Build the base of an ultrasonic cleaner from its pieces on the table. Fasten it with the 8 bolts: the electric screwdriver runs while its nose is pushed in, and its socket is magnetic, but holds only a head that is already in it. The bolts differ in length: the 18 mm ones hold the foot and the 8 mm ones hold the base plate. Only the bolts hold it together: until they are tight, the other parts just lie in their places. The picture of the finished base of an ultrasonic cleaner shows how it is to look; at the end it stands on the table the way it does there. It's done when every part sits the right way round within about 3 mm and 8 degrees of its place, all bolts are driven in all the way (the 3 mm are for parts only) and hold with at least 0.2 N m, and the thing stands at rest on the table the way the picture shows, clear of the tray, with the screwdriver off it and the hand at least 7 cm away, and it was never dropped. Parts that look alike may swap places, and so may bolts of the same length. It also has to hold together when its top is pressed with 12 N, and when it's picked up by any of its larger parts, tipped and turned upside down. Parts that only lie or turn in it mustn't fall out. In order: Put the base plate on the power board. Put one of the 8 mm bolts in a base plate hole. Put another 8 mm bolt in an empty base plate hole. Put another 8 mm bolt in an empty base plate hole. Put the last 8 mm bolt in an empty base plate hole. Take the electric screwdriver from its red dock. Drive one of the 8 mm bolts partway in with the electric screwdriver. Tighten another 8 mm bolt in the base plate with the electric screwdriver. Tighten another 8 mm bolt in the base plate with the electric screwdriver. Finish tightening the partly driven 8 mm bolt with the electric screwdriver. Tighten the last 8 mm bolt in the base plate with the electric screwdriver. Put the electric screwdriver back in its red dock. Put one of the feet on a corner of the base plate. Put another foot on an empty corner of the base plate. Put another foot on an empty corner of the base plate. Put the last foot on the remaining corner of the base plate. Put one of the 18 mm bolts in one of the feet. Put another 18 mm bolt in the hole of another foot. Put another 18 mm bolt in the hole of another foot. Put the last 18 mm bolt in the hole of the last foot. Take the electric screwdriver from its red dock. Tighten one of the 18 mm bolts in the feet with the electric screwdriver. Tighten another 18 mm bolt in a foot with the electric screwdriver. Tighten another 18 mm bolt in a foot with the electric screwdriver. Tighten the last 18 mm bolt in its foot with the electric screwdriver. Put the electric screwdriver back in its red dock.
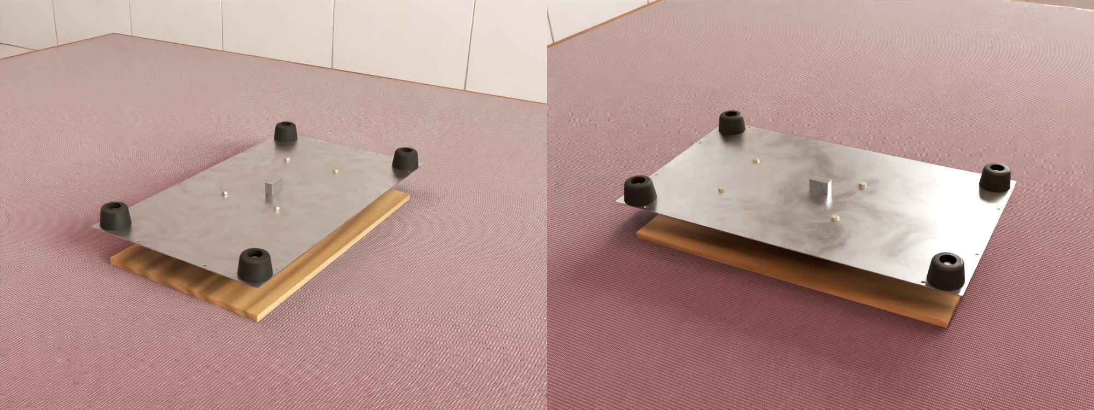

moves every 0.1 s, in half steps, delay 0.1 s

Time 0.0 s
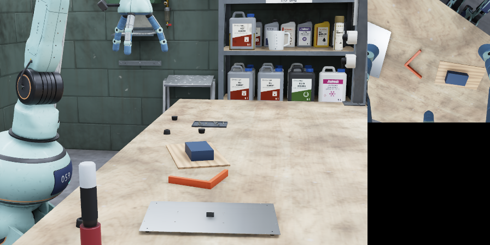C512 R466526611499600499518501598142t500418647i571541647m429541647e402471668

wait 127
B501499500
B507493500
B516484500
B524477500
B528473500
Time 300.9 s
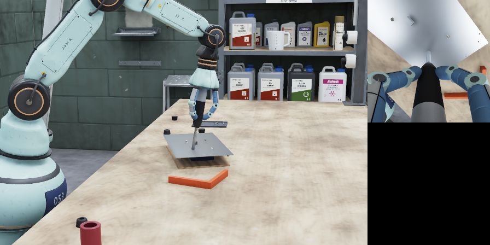C512 R510583656483598498541505409023t500480646i516509646m482511646e444488634

R498512500t498527484
R500512504498500500500t498527484
R498508510492500498500t498527484
R497506512488498497500t498527484m534478472
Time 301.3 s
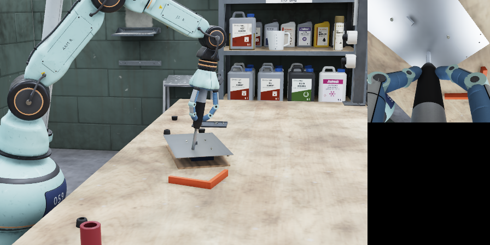C512 R510583657483598495541503409023t500480646i516509646m482511646e444489635

R497506512488498495500t498527484i470482476
R495506512490500494500t498527484m535478471
R493506512490500492500t498527484
R490506510492498490500t498527484
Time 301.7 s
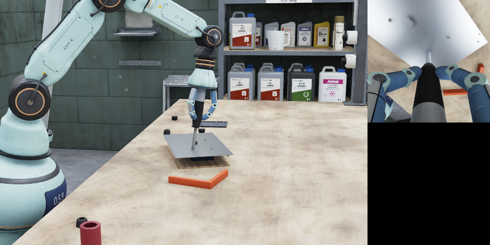C512 R509583659487598487542494409023t500481646i516509646m482511646e443488638

R488506509493498488500t498527484m534478472
R488506507495500488500t498527484
R488506507495500488500t498527485i470483477
R490502506498498490500t498527484
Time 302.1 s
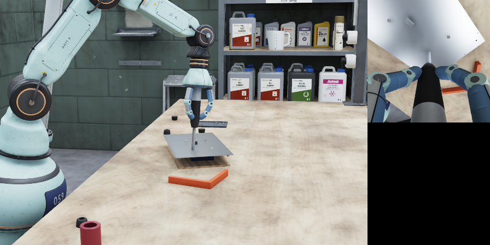C512 R507584661494598482542486410023t500481646i516509646m482511646e439485638

R496496504t498527484
R500494496506500498500t498527484
R499496486514500495500t498527484
R495496478522500495500t498527484
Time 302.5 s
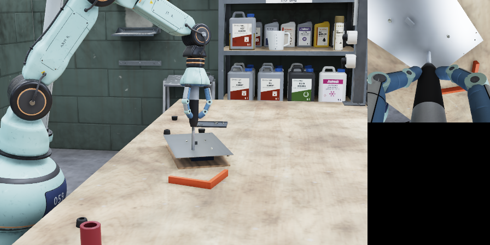C512 R506583660497599486542488410023t500480646i516510646m482511646e436483636

R495496476524500495500t498527484
R497498484518500495500t498527484m535477471
R498498494t498527484
Rt498527484m534478472
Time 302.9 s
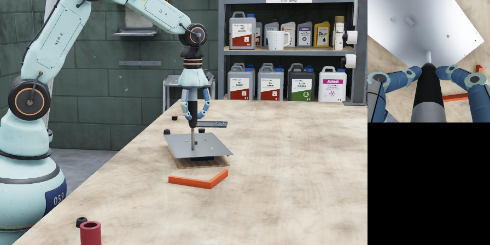C512 R506582656500600498542498409023t500481646i516510646m482511646e432480632

Rt498527484
Rt498527484
Rt498527484
R500500500t498527484
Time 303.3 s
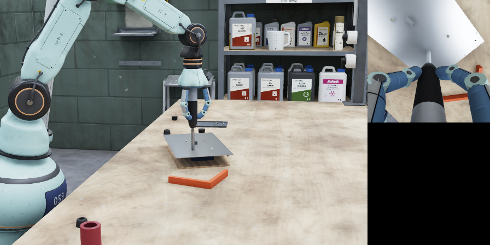C512 R506582656500600497542498409023t500481646i516510646m482511646e432480632

R500502500t498527484
Rt498527484
Rt498527484
Rt498527484
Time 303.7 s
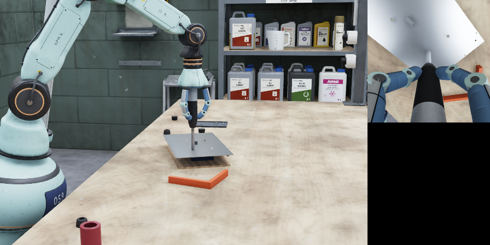C512 R506582656500600498542498409023t500481646i516510646m482511646e432480632

Rt498527484
Rt498527484i471483477
Rt498527484
Rt498527484
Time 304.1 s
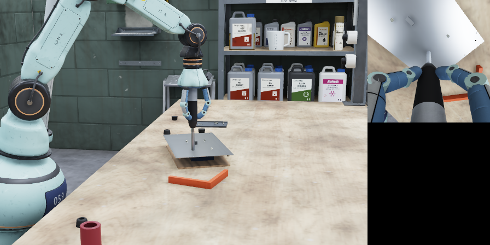C512 R505582656500600498542498409023t500481646i516510646m482511646e432480632

Rt498527485m534477472
Rt498527485
Rt498527484
Rt498527484
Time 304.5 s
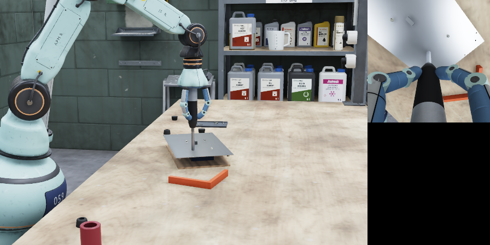C512 R505582656500600498542498409023t500481646i516510646m482511646e432480632

Rt498527484i471483478
Rt498527484
Rt498527484
Rt498527484
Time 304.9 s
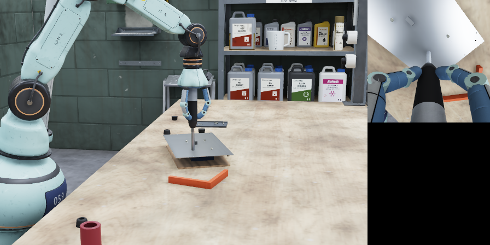C512 R505582656500600498542498409023t500481646i516510646m482511646e432480632

R500500500t498527484
Rt498527484
R502498500t498527484m535477471
R502496500t498527484
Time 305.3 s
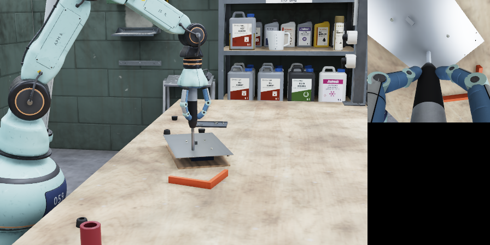C512 R506582656500600498542498409023t500481646i516510646m482511646e432480632

R500494500t498527484
R500492500t498527484
Rt498527484
Rt498527484
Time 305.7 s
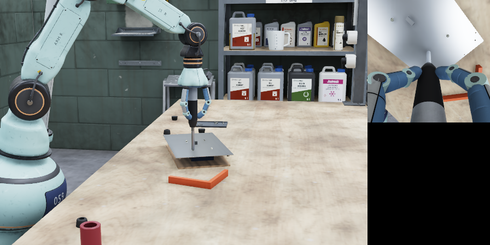C512 R506582656500600498542498409023t500480646i516509646m482511646e432480632

Rt498527484m535477470
Rt498527484
Rt498527484
Rt498527484
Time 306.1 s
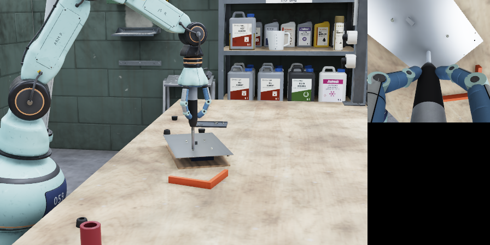C512 R506582656500600498542498409023t500480646i516509646m482511646e432480631

Rt497527484
Rt497527484
Rt497527484
Rt497527484
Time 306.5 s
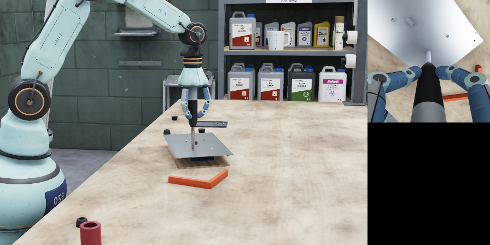C512 R506582656500600498542498409023t500480646i516509646m482511646e432480631

Rt497527484
Rt497527484
Rt497527484
Rt497527484
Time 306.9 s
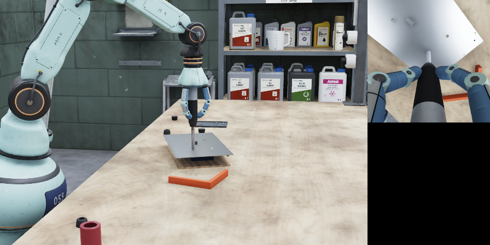C512 R506582656500600498542498409023t500480646i516509646m482511646e432480631

Rt497527484
Rt497527484
Rt497527484
Rt497527484
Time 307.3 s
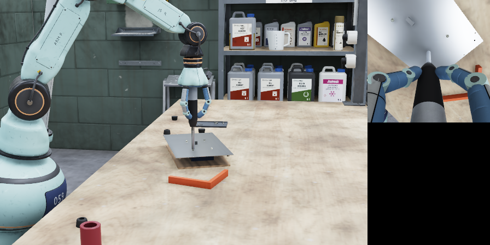C512 R506582656500600498542498409023t500480646i516509646m482511646e432480631

Rt497527484
Rt497527484
Rt497527484
Rt497527484
